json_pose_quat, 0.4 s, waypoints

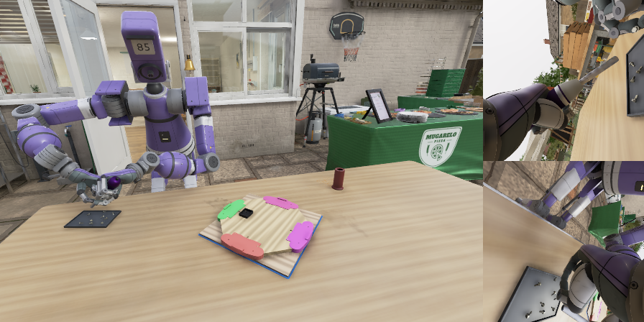R 418 -217 41, 64 32 -70, -68 66 -32, 0, tips 18 39 106, 20 52 108, 6 44 67, -10 41 59. L 563 -125 106, 83 -6 -56, -31 78 -54, 0, tips 36 -65 102, 20 -36 71, 5 -35 70, -9 -31 65. Base. Camera 1214 188 464, -92 17 -36, 19 98 -3
{"right": {"position": [0.418, -0.217, 0.041], "rotation": [0.390, -0.410, 0.825, 0.000], "gripper": 0.000, "thumb": [0.018, 0.039, 0.106], "index": [0.020, 0.052, 0.108], "middle": [0.006, 0.044, 0.067], "ring": [-0.010, 0.041, 0.059]}, "left": {"position": [0.563, -0.125, 0.106], "rotation": [0.435, -0.280, 0.837, -0.179], "gripper": 0.000, "thumb": [0.036, -0.065, 0.102], "index": [0.020, -0.036, 0.071], "middle": [0.005, -0.035, 0.070], "ring": [-0.009, -0.031, 0.065]}, "base": [0.000, 0.000, 0.000]}

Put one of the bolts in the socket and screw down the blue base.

{"right": {"position": [0.441, -0.222, 0.037], "thumb": [0.018, 0.041, 0.105], "index": [0.020, 0.050, 0.107]}, "left": {"position": [0.562, -0.125, 0.106], "rotation": [0.433, -0.281, 0.838, -0.179], "thumb": [0.034, -0.074, 0.096], "index": [0.023, -0.043, 0.056], "middle": [0.005, -0.045, 0.055], "ring": [-0.010, -0.043, 0.053]}}
